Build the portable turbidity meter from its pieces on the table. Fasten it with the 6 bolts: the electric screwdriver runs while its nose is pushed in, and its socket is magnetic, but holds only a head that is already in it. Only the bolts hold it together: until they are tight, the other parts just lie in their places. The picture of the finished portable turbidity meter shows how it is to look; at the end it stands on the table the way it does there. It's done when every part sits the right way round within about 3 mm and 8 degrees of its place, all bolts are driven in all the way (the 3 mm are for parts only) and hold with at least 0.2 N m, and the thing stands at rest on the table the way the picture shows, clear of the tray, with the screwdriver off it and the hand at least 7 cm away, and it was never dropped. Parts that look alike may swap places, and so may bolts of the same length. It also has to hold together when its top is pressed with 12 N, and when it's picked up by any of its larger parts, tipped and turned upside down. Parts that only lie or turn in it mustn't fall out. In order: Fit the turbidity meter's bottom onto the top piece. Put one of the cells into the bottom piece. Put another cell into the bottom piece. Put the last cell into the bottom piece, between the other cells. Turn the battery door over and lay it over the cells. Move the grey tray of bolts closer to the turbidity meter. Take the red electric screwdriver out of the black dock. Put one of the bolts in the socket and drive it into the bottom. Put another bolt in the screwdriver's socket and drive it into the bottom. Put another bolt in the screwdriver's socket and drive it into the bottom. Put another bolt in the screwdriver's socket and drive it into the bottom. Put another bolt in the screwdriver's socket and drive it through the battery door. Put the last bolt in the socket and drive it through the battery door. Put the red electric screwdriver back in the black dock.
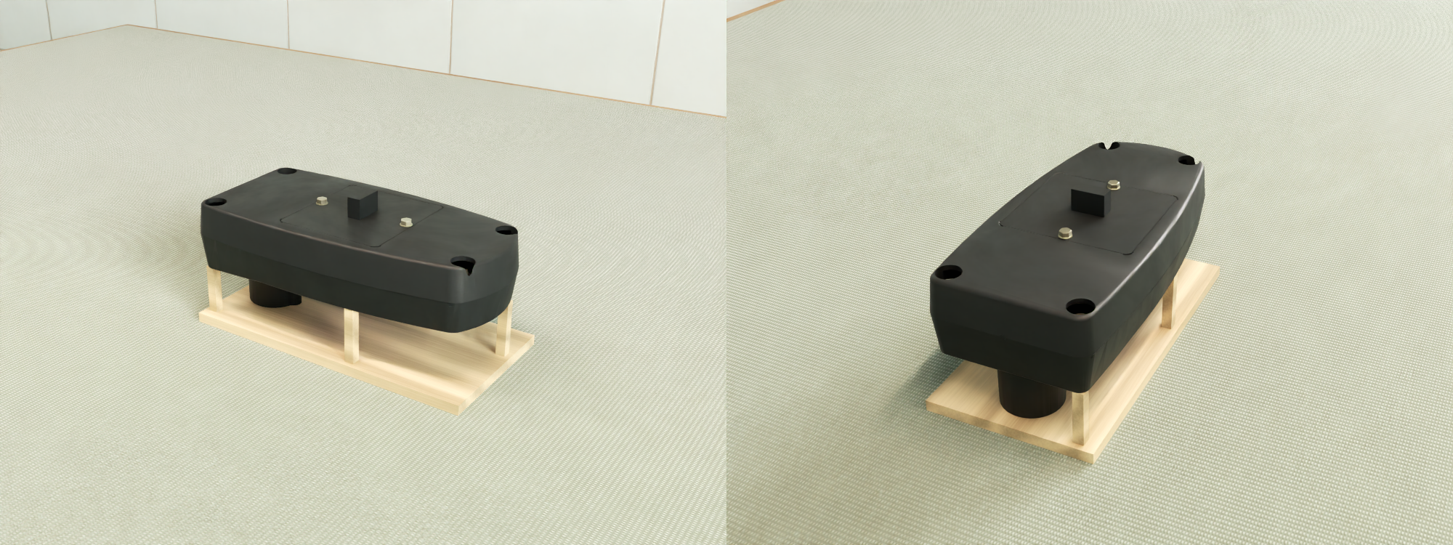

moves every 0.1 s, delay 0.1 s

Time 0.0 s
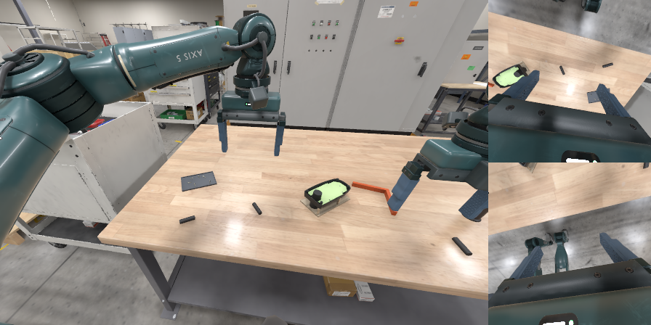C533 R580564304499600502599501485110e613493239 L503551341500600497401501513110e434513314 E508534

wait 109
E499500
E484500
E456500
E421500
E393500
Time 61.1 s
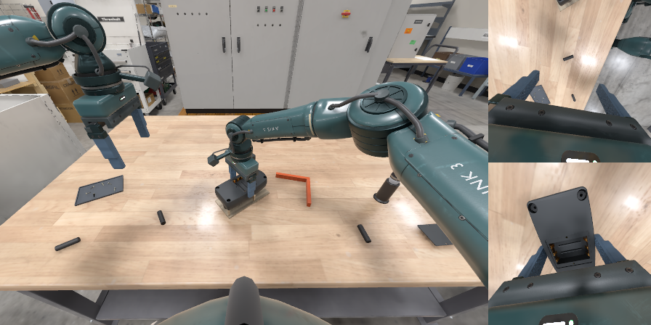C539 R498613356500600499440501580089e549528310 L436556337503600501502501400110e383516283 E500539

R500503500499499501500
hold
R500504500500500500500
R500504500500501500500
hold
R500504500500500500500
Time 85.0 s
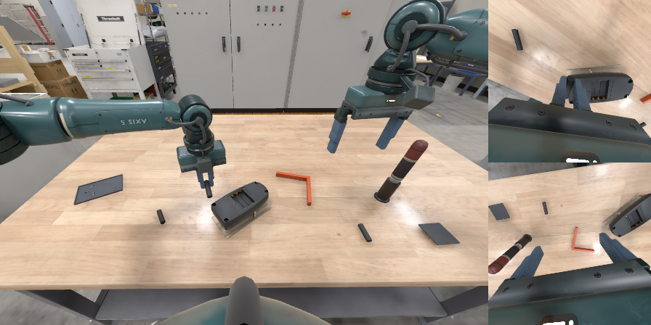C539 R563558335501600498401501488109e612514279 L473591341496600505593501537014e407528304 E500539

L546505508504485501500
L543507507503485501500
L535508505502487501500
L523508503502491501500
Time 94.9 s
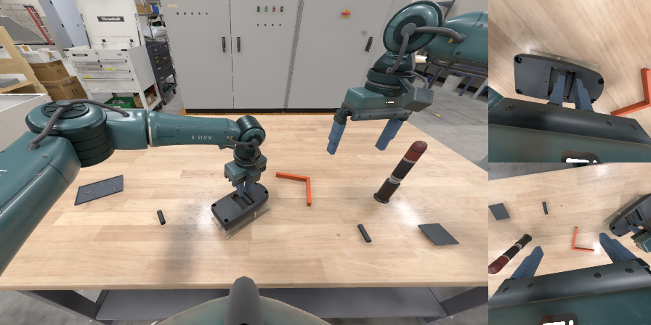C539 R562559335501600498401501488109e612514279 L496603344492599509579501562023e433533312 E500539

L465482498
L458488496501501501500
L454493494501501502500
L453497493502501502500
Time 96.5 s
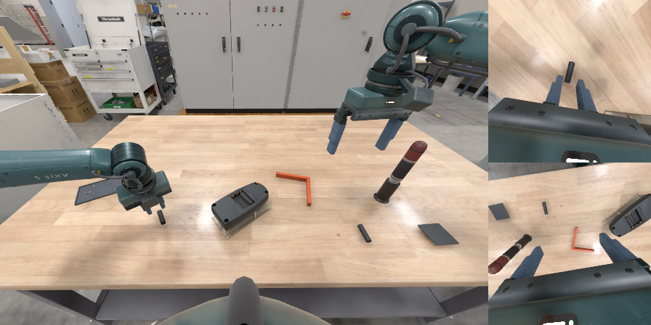C539 R563559335501600498401501488109e612514279 L431611333486597521582499557027e379535284 E500539

L504507499501500500500
hold
hold
hold
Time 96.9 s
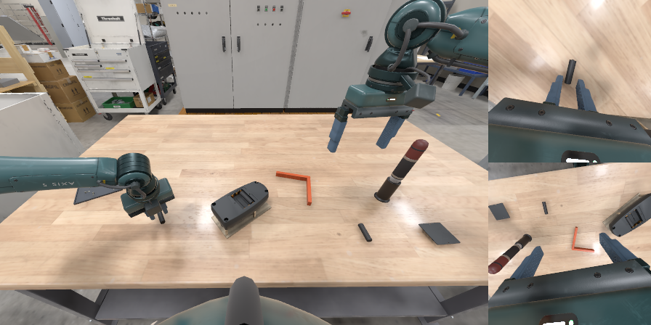C539 R562558335501600498401501488109e612514279 L432614332486596522582499557027e380535285 E500539

hold
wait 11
L499502501497500499500
L497503503494500497500
L495505506489501493500
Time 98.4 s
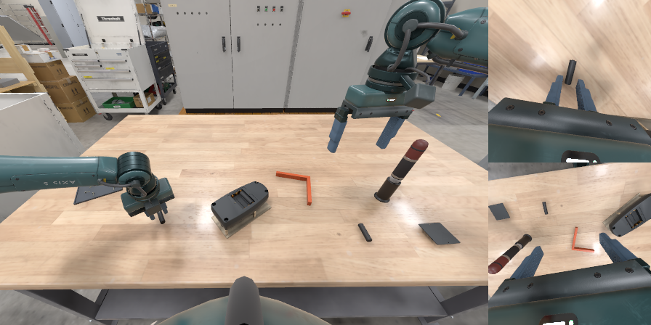C539 R562558335501600498401501488109e612514279 L432615333487597519582500557027e381535285 E500539

L494506509485501490500
L493507511482500488500
L493506510481500488500
L496508507485500490500
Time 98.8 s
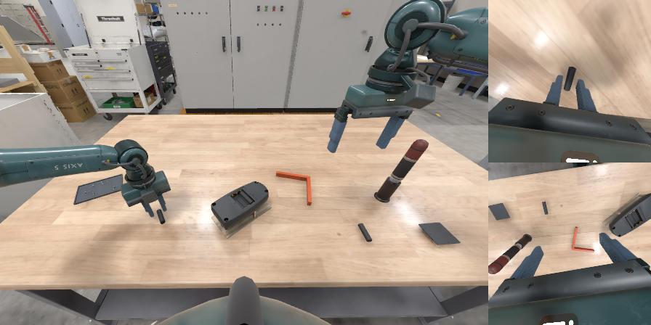C539 R562558335501600498401501488109e612514279 L429617337502600496582501557027e382537287 E500539

L498510505490501493500
L499511502495501496500
L500510500
L501507499
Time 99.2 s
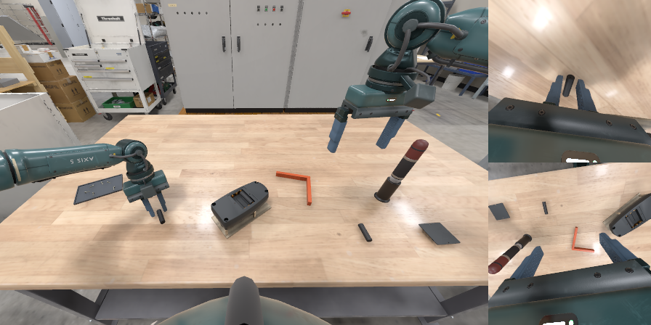C539 R563558335501600498401501488109e612514279 L428622339511598482583501556027e385542290 E500539

L500503500500499501473
hold
L500500500500500500500
hold
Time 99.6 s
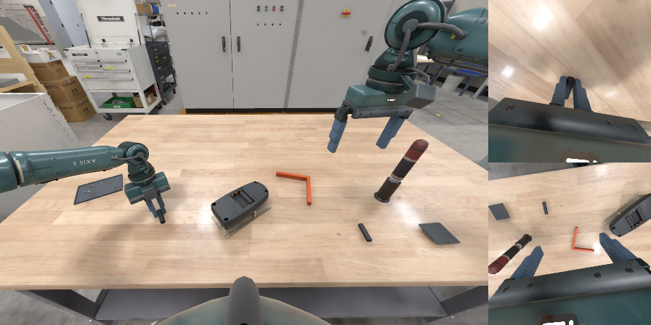C539 R562558335501600498401501488109e611514279 L428623339510598482583502556014e386543291 E500539

hold
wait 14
L500499500
L500494500
L499488500
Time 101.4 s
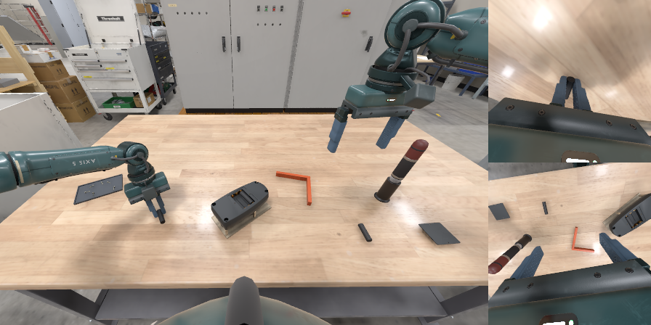C539 R562558335501600498401501488109e612514279 L428623339510598482583501556014e386543291 E500539

L495479501501500501500
L492472502502500501500
L500466502503499502500e495482494
L512462501505498504500
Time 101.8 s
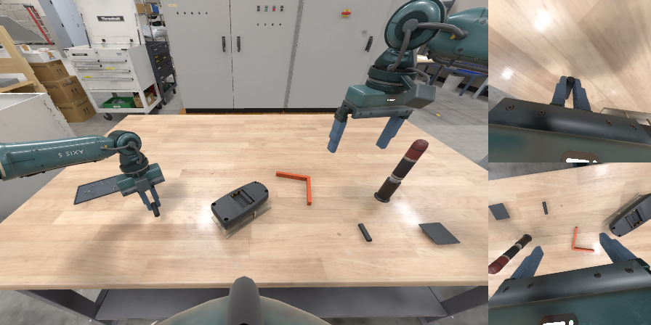C539 R563558335501600498401501488109e612514279 L426613339509598485582501557014e383539288 E500539

L526465501506498505500
L536471501505499504500
L542477501504499503500
L544482500505499503500
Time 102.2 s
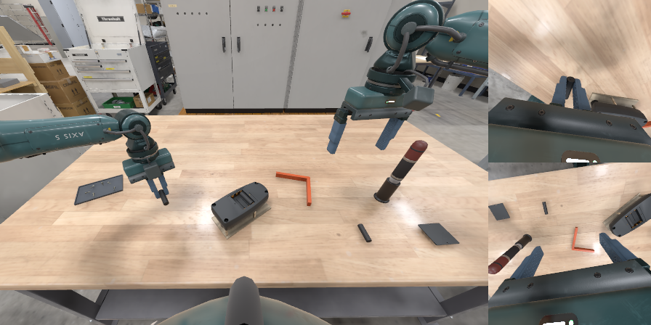C539 R563558335501600498401501488109e612514279 L439599339503600493581501559014e385532290 E500539

L545487500505499503500e525486519
L546489501504499503500
L547491501504499503500
L546494502504499503500
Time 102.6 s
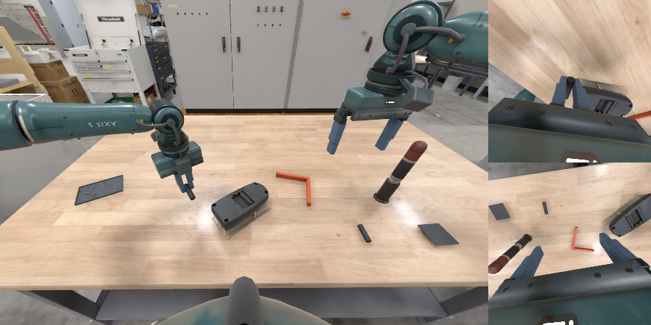C539 R563559335501600498401501488109e612514279 L458593339498600500580501560014e396527298 E500539

L546498502504499503500
L547501501504499502500
L546506500504499502500
L542510500504499502500
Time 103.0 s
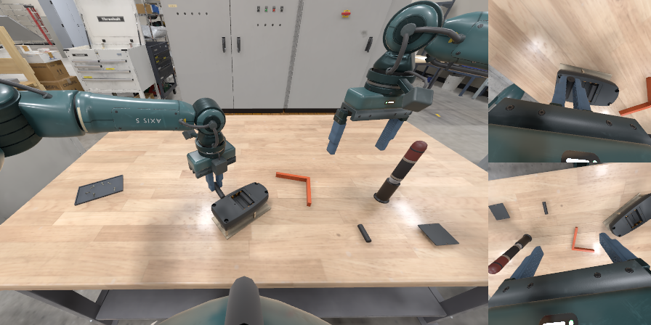C539 R562559335501600498401501488109e612514279 L479593340494600506579501561014e413525306 E500539

L531510500
L518507500502500501500
L508504501
hold
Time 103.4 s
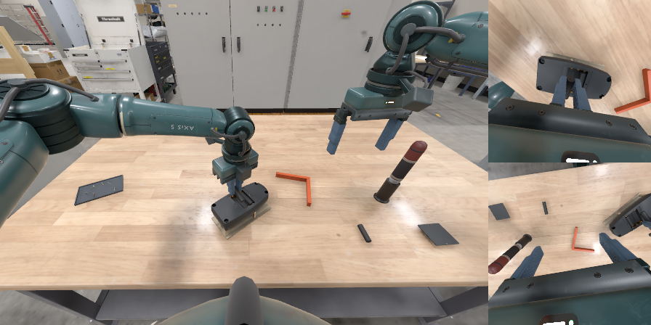C539 R562559335501600498401501488109e612514279 L491597339491599509579501562014e426526310 E500539

L500500500
hold
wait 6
L500501500
L500506500
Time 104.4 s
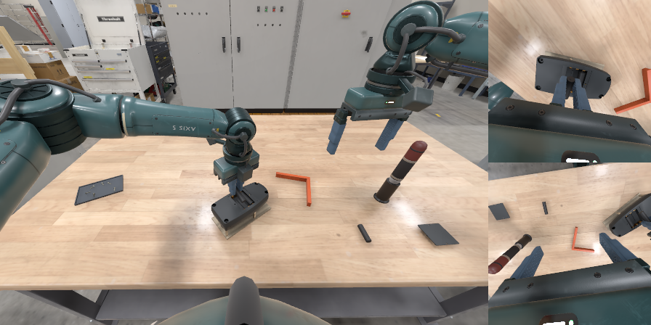C539 R563559335501600498401501488109e612514279 L491597339492599510579501562014e427526310 E500539

L499512500500499500500
L499516500
L499515500e502505501
L499512500
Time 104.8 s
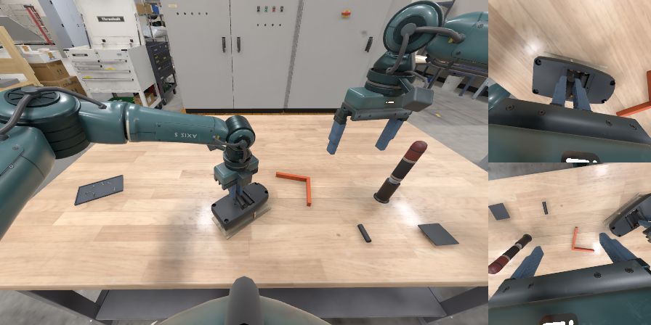C539 R563559335501600498401501488109e612514279 L490602339491599509578501563014e427528311 E500539

L500508501
hold
L500501500500500500515
L500500499500500500505
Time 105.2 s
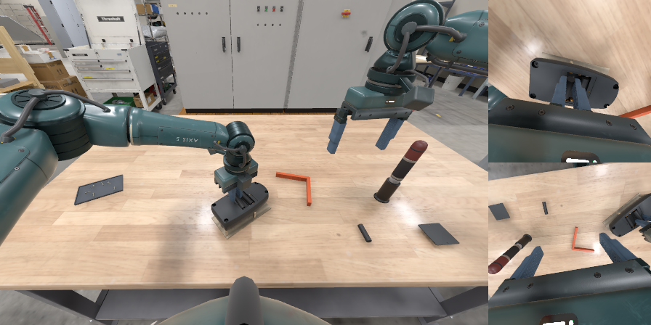C539 R563558335501600498401501488109e612514279 L490605340491599510578501563014e427529311 E500539

hold
hold
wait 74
R501500499500500500460 L500498501
R505501497502501500460 L500492501
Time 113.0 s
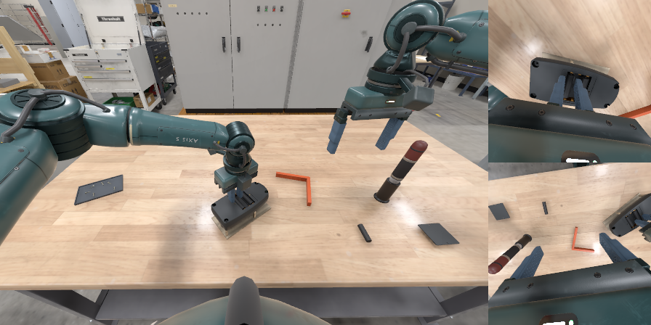C539 R563558335501600498401501488109e612514279 L490605339491599510578501563019e427529311 E500539

R511506494504502501460 L498483500500501500500
R518519491505503501460 L495471500499505500500
R522531488505503501460 L490462500499509499500
R524538487505503501460 L481460498499513499500
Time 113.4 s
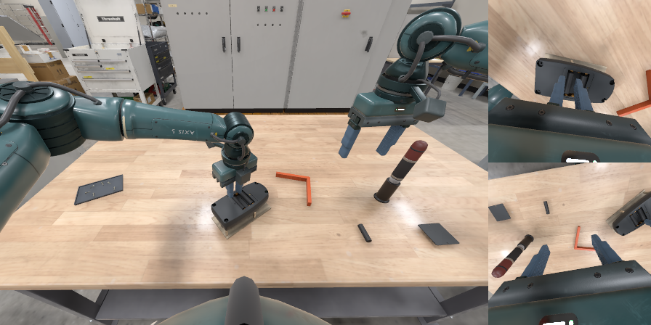C539 R567562332501600503400501491076e617517274 L489597340492599509580501560019e426526310 E500539

R524540487505503500460 L473461497499516499500
R523542486505502500500 L467464497498518499500
R521541487505502500500 L464467497498518500500
R519542488504503500500 L461469497498518500500
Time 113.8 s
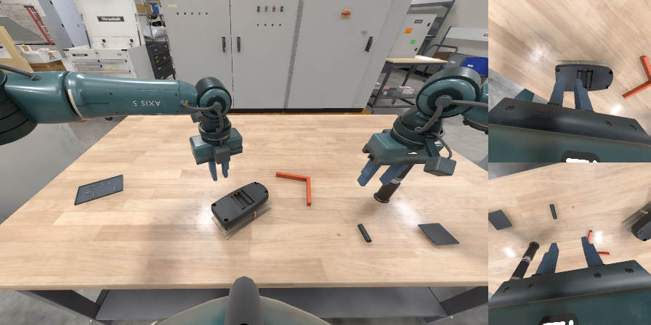C539 R577579327500599511400501495040e626528262 L478580339496599509591500540019e413519305 E500539

R517544489504503500500 L459472497498519500500
R515545490504502500500 L458475496498519500500
R513545492504502500500 L458476495498519500500e471496478
R510545494503502500500 L457478495498520500500
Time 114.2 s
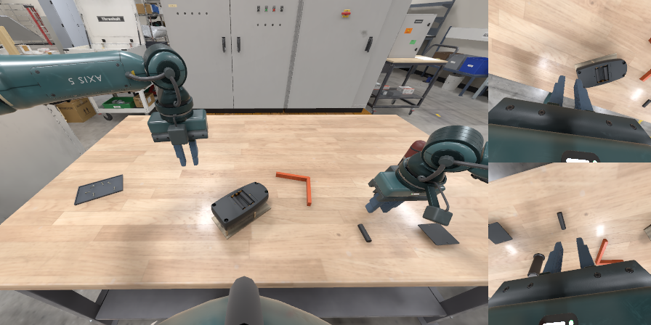C539 R585599322501599517400501498027e630536251 L461568338499600508599500513019e398517296 E500539

R508540495503501500500 L457481496498521501500
R505528497 L458483496498522501500
R503516498 L463485495498521501500
R501507499 L474489496498517501500
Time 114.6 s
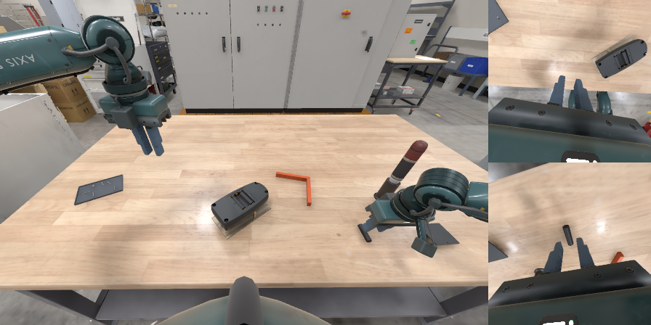C539 R589615319501598521400501500027e631540248 L442559337501600505598500482019e387517287 E500539

R501502500 L485494498498512501500
L493498500499506500500
hold
hold
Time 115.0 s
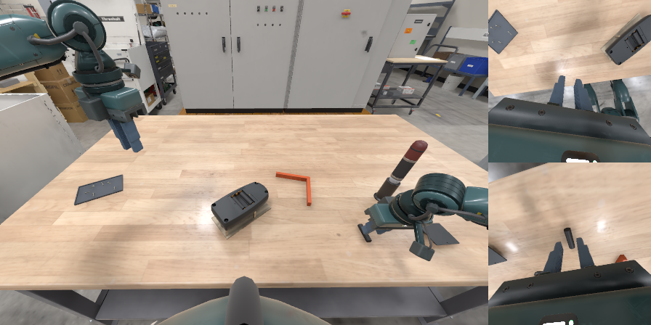C539 R589617319501598521400501500027e631540248 L434556336501600503593500464019e383518284 E500539

L501500500
hold
hold
hold
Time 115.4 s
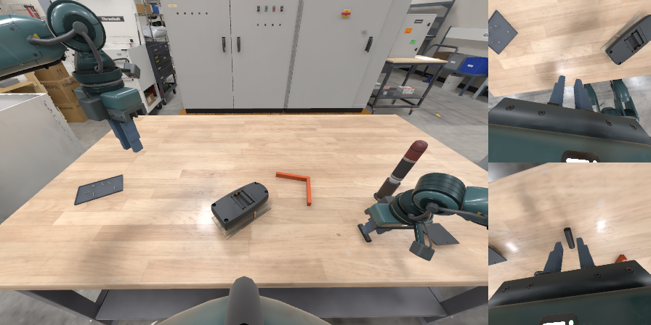C539 R589617319501598521400501500027e631540248 L434556336501600503593500464019e383518284 E500539

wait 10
R500501501499501500500
R500502502496501500500
R500504504492500500500e495494519
R500506508485500500500
R501508511480500500500
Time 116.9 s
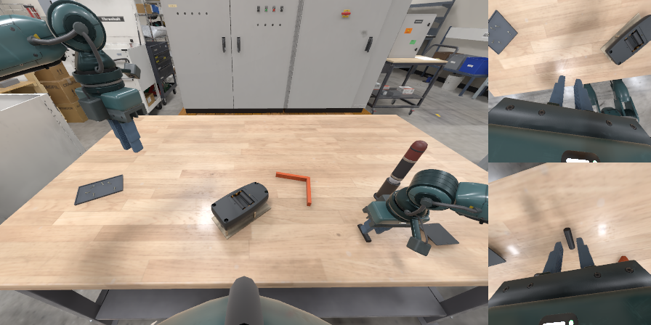C539 R589619320501599515400501501027e630540252 L435556336501600503593500464019e383518284 E500539

R501508513478500500500e481494547
R500507511479500500500 Le501501499
R499510507484500500500e481500534
R499511503490500500500 Le502502500
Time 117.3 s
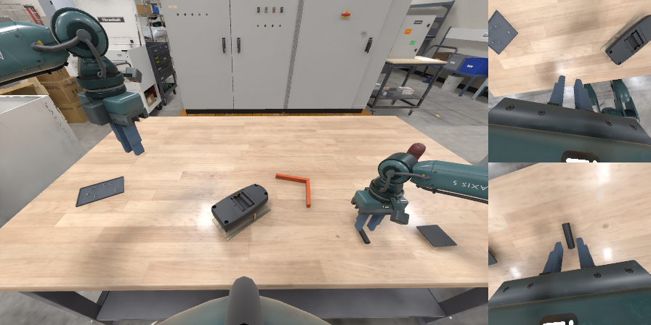C539 R589623325501599484400501501027e623539271 L435557336501600503593500464019e383518284 E500539

R500510501e493500511
R501510497 Le501503500
Re499498501
R500502499500500500473
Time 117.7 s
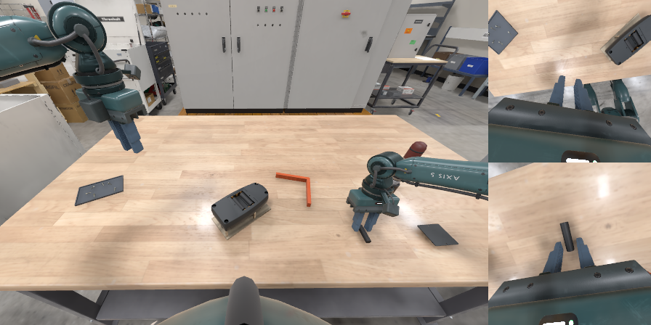C539 R589627325500597475400500501027e619539276 L435556336501600503593500464019e383517284 E500539

hold
hold
hold
hold
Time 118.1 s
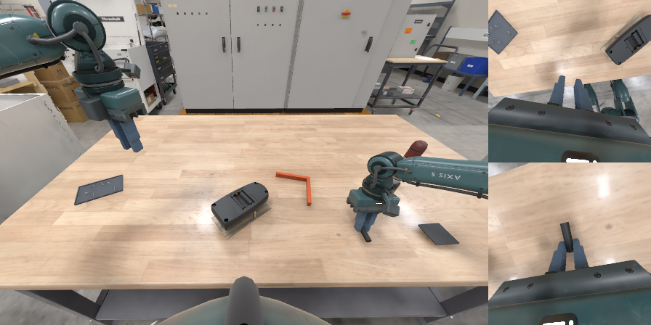C539 R589627325500597475400501501015e619538277 L435556336501600503593500464019e384517284 E500539

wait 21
R500498500
R500493500
R501485501500495500500
R504479502501485500500
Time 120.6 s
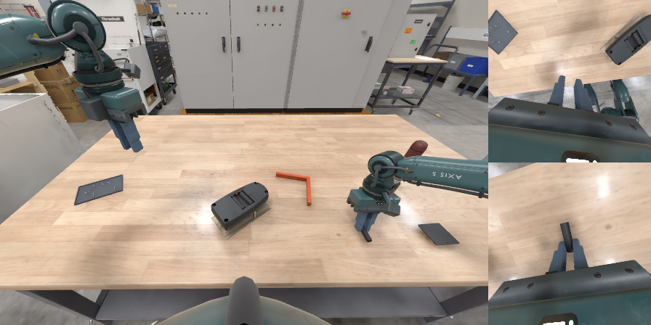C539 R589625325500597475400501501014e619538276 L434556336501600503593500464019e383517284 E500539

R503476502502475501500
R499475503503468501500
R493476504503463501500
R486479505503461501500
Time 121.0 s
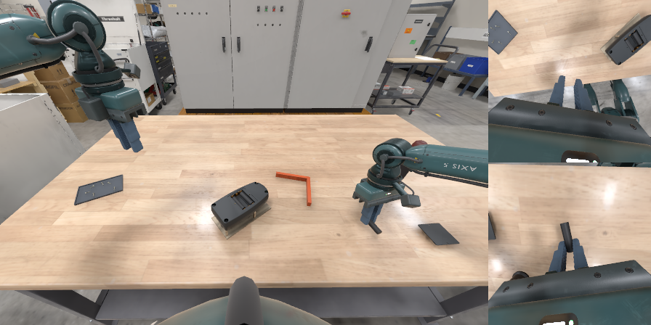C539 R589615326507598479406500467014e620535274 L434556336501600503593500464019e383517284 E500539

R480482506502461502500e495490506
R476484507502461503500
R472485506502461503500
R470487506501461503500
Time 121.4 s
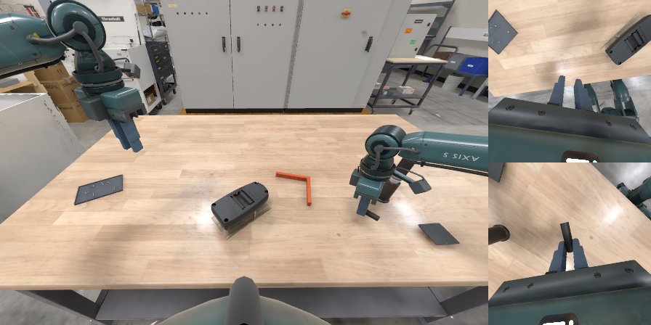C539 R580607329514599490440500420014e619531276 L434556336501600503593500464019e384517284 E500539

R469488506501461504500
R466490506500461504500e488492513
R464490506500462504500
R462490506500462504500
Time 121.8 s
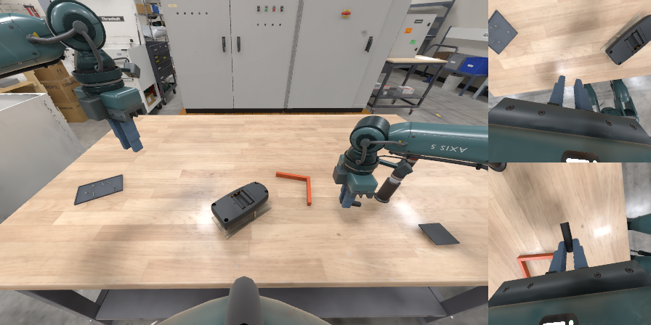C539 R565601332512599499496500400014e615528281 L434555336501600503593500464019e383517284 E500539

R460491505499461504500
R460494504499461503500
R460495504498461503500
R460495504498461503500e476496520
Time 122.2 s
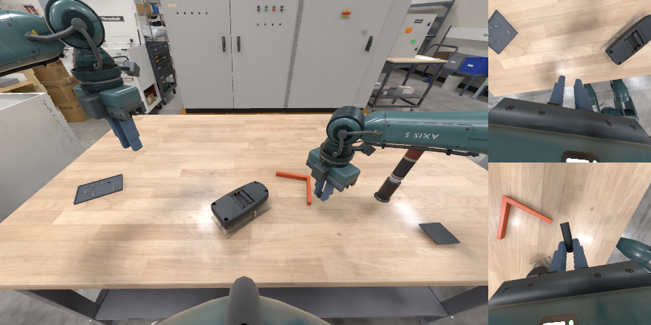C539 R547597333506600504552500414014e607526289 L434555336501600503593500464019e384517284 E500539

R459495504498461503500
R458496503497461502500
R458497502497461501500
R458498502497461501500
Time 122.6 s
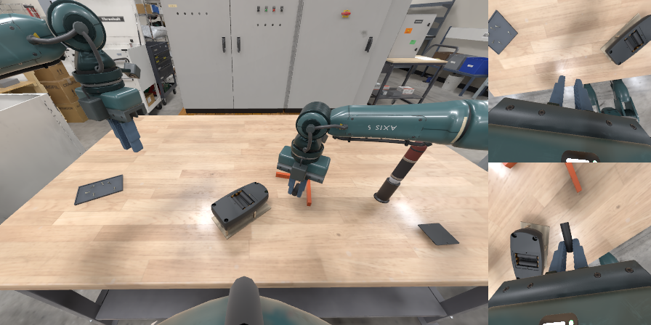C539 R529596334500600501591500458014e596526298 L435556336501600503593500464019e383517284 E500539

R459499503497461501500
R459500504497461500500
R460504504497462500500
R463507504497464500500e459505511
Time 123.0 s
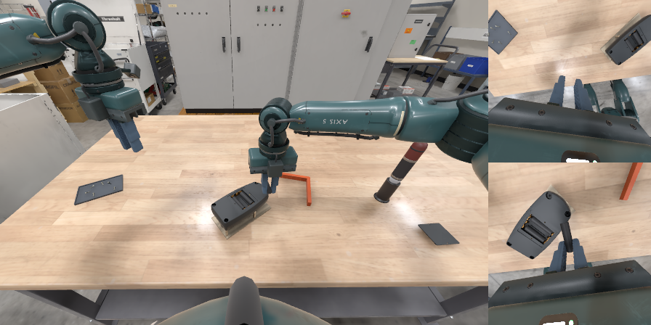C539 R512595334500600496599500516014e579529306 L434556336501600503593500464019e383517284 E500539

R470509503498470499500
R479506502499479499500
R487504500499488500500
R495502500500495500500
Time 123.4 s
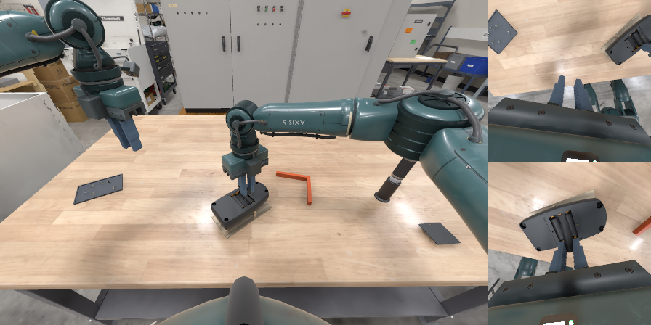C539 R499597335504600493582501557014e564530310 L434555336501600503593500464019e384517284 E500539

hold
hold
hold
hold
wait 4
